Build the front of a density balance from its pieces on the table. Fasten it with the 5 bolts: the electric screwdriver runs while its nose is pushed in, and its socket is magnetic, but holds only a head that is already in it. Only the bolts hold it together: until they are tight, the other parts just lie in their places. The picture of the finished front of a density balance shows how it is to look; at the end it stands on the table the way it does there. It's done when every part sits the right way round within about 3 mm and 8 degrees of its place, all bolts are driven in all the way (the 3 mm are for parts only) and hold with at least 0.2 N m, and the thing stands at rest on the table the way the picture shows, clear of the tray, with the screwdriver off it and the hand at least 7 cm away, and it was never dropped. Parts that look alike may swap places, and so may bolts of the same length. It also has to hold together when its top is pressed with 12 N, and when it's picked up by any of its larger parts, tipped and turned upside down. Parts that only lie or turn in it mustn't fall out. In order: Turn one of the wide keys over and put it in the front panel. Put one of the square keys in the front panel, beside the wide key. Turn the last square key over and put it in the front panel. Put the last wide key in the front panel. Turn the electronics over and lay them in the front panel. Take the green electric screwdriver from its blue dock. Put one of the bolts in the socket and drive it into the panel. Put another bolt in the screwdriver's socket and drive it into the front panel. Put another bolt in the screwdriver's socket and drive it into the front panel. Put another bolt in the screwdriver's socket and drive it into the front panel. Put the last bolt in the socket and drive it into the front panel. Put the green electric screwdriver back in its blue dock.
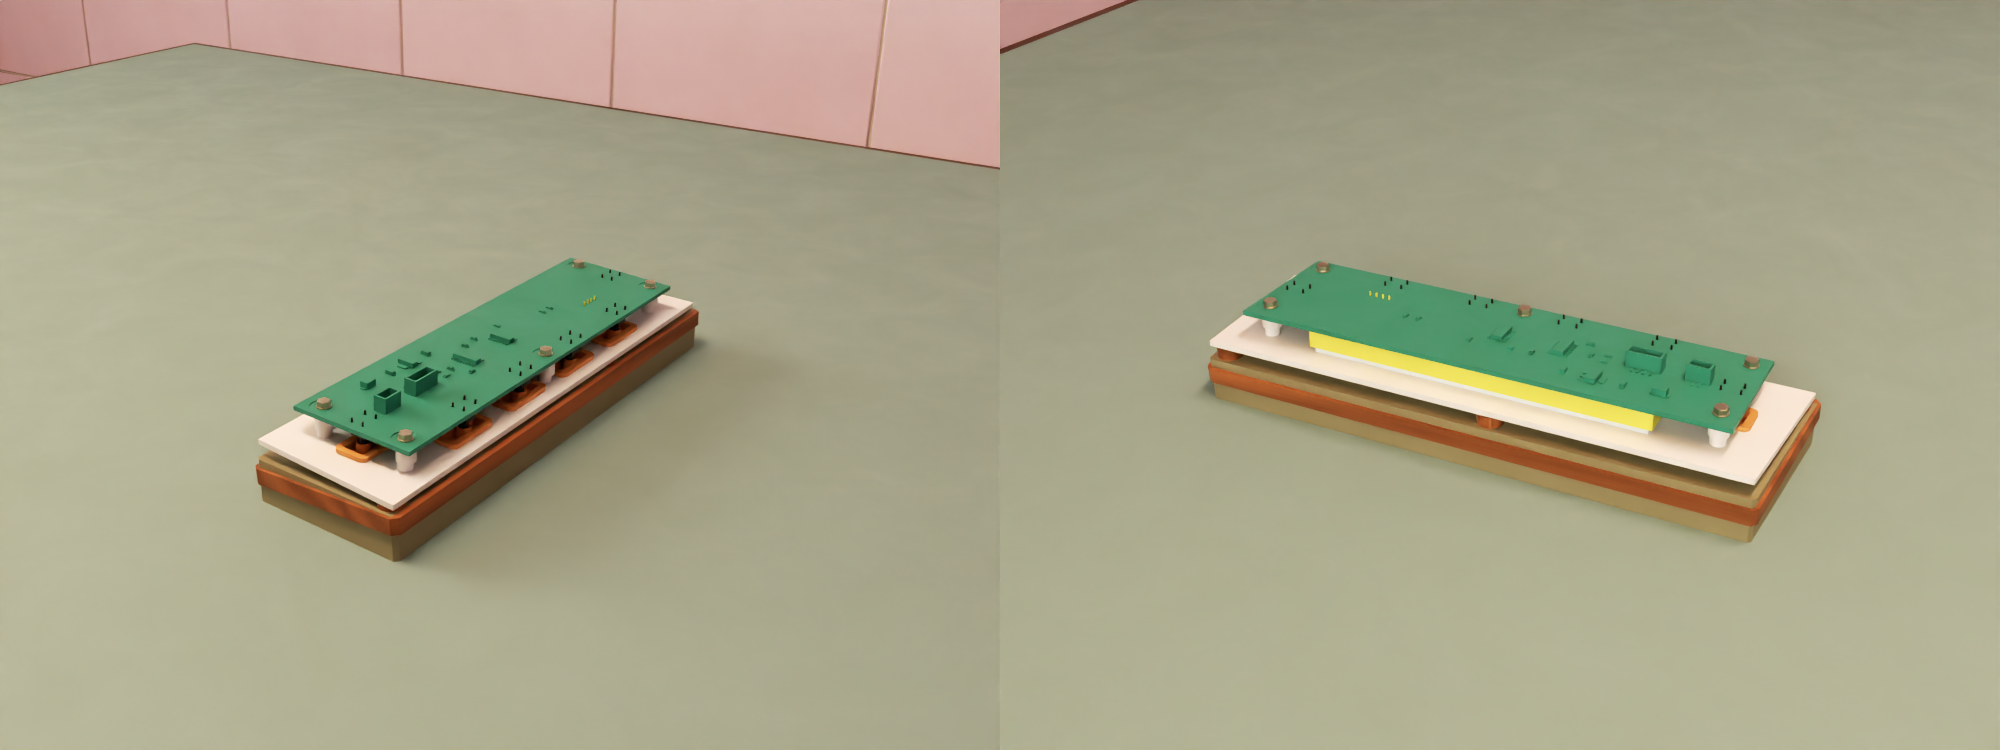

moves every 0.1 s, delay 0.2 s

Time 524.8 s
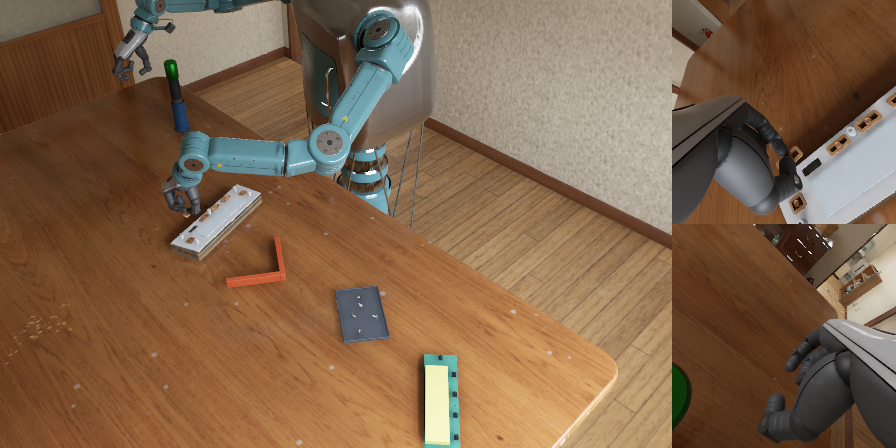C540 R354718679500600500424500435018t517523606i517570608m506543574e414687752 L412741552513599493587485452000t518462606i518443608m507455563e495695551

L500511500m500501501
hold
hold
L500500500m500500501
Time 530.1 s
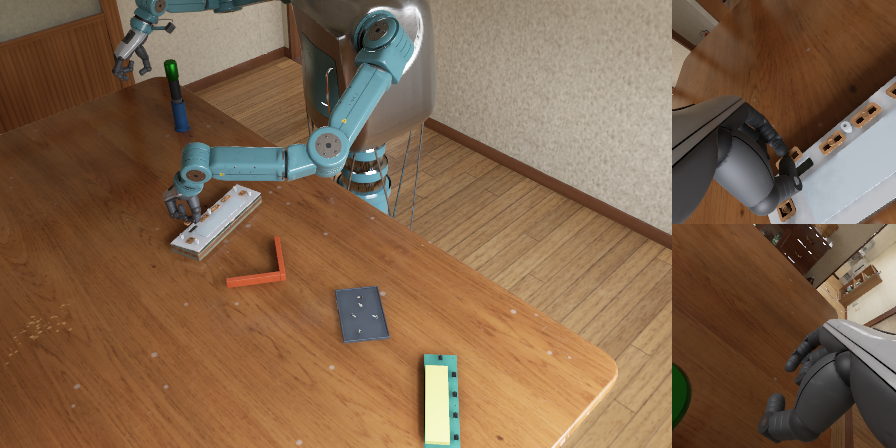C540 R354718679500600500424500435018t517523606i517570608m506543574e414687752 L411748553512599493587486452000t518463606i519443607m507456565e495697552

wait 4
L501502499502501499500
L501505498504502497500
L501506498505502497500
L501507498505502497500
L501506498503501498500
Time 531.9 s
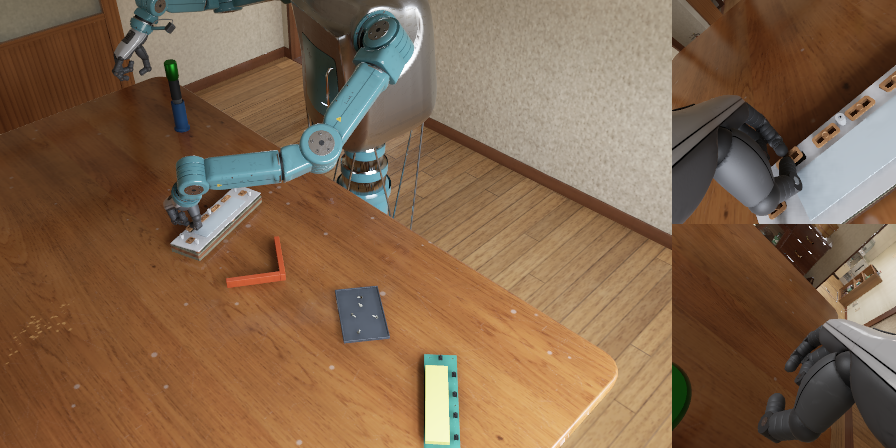C540 R354718679500600500424500435018t517523606i517570608m506543574e414687752 L412751552517599501584487448000t518463606i519443607m507456565e491696554

Lt500497499
hold
hold
hold
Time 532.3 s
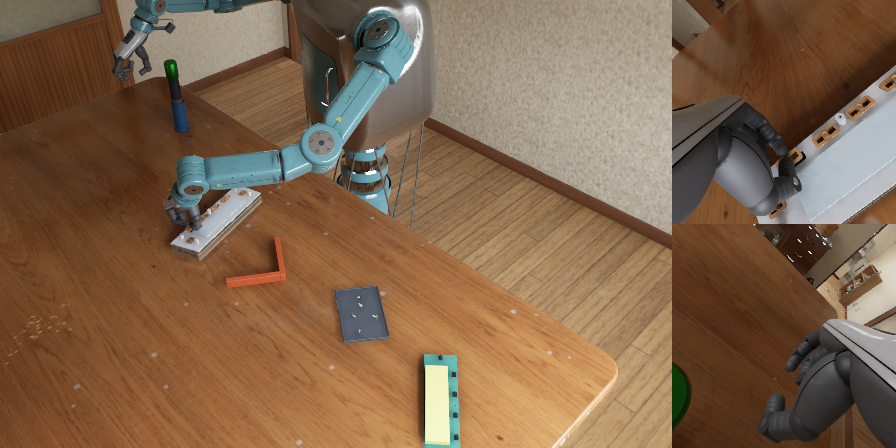C540 R354718679500600500424500435018t517523606i517570608m506543574e414687752 L412751552517599501584486448000t517463606i519443607m507456565e491696554

hold
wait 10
Lt501497498
hold
hold
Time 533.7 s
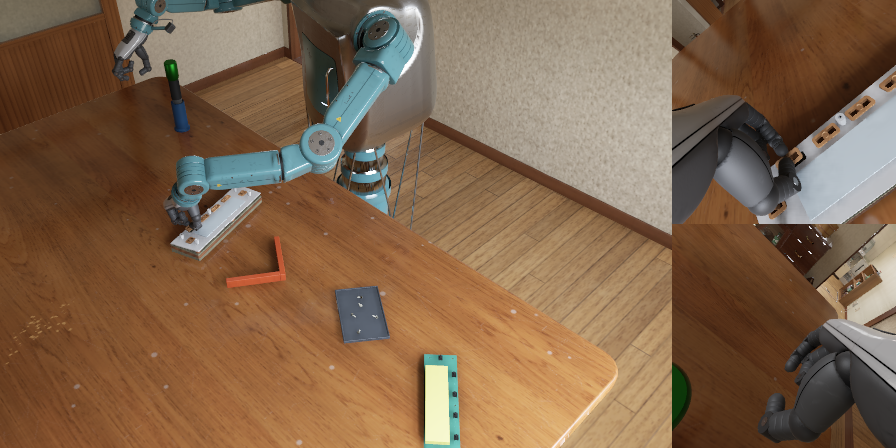C540 R354718679500600500424500435018t517523606i517570608m506543574e414687752 L412751552517599501584486448000t517463607i519443607m507456565e491696554

hold
hold
hold
hold
hold
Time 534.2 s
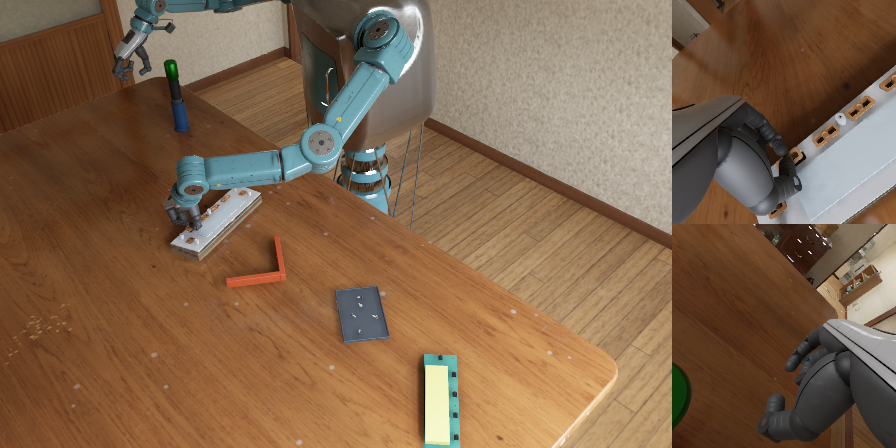C540 R354718679500600500424500435018t517523606i517570608m506543574e414687752 L412751552517599501584486448000t517463606i519443607m507456565e491696554

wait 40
Li500502500
hold
hold
Lt501496498
Li501503498
hold
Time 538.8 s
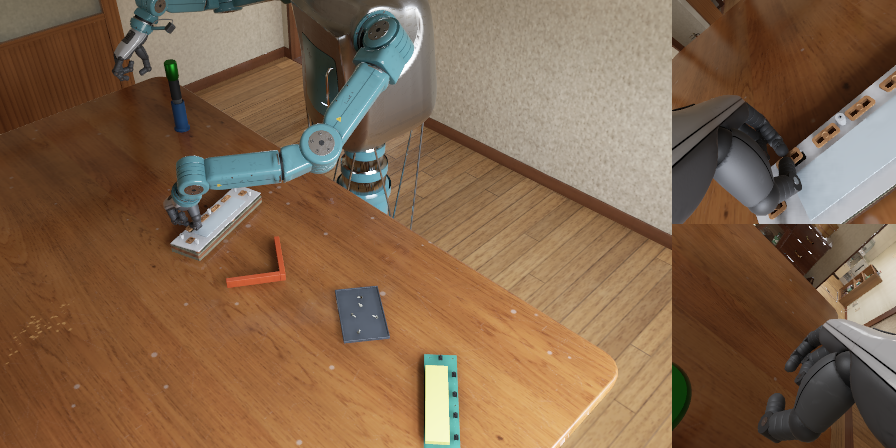C540 R354718679500600500424500435018t517523606i517570608m506543574e414687752 L412751552517599501584486448000t518463606i518443608m507456565e491696554

hold
hold
hold
hold
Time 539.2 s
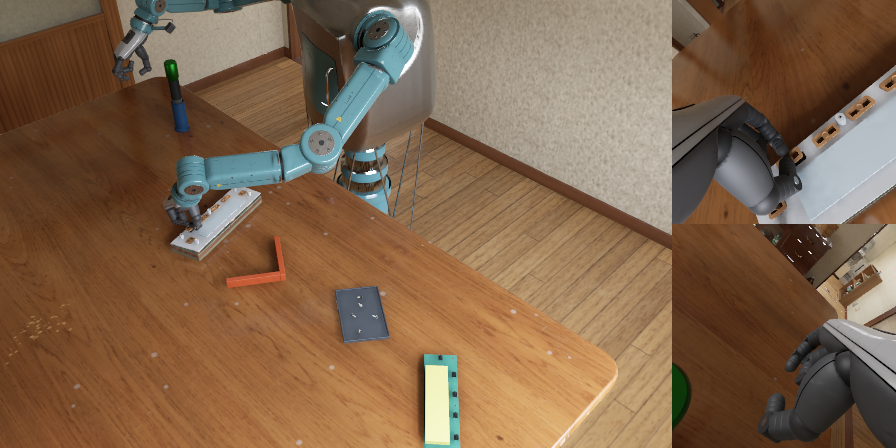C540 R354718679500600500424500435018t517523606i517570608m506543574e414687752 L412751552517599501584486448000t518463606i519443608m507456565e491696554

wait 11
Lt500497499
hold
hold
hold
hold
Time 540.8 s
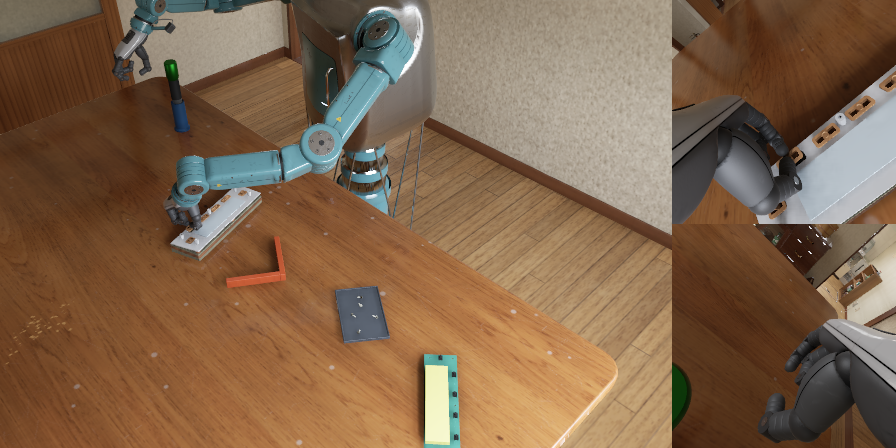C540 R354718679500600500424500435018t517523606i517570608m506543574e414687752 L412751552517599501584486448000t518463607i519443608m507456565e491696554

hold
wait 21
Lt500496498
hold
hold
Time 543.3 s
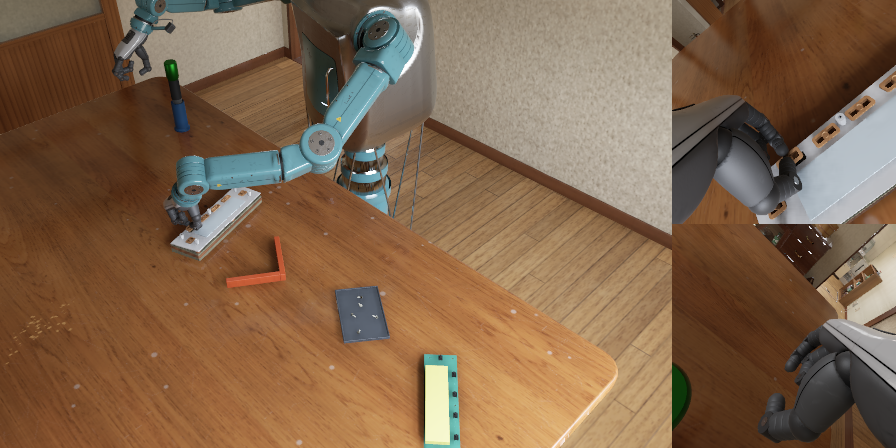C540 R354718679500600500424500435018t517523606i517570608m506543574e414687752 L412751552517599501584486448000t518463607i519443608m507456565e491696554

hold
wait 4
L499501500
hold
L499501500
